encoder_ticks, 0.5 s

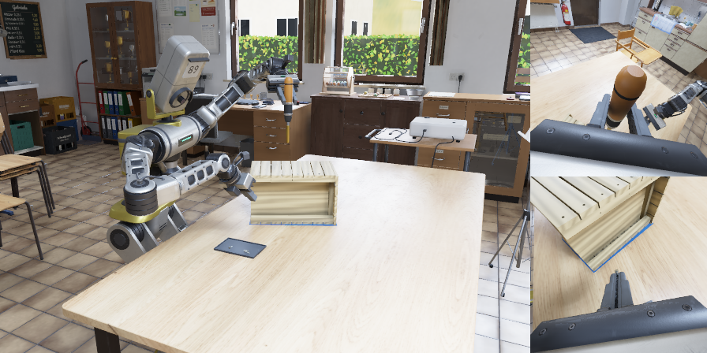R joints 69 60 -71 133 -106 54 0, 390 -81 147, 34 61 -72, 93 -35 14, 2. L joints 139 44 -108 95 -42 47 -13, 481 62 462, 43 -74 -51, -86 -50 0, 30. Torso joints 325. Base. Camera 846 -1460 662, -27 92 -29, 96 28 0
2828,2728,1238,3559,838,2662,2052,2,3635,2553,817,3132,1567,2578,1900,30,325,0,0,2048

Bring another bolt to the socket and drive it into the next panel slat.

2756,2612,1318,3504,636,2416,2272,0,3638,2550,821,3123,1571,2586,1899,0,320,0,0,2048
